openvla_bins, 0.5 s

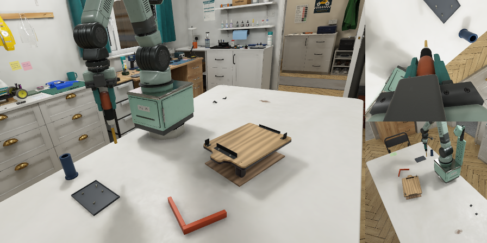R -258 -54 757, 8 91 41, -97 17 -18, 34. Camera 517, -8 -91 -41

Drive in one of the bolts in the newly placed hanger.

218 121 129 132 169 147 66
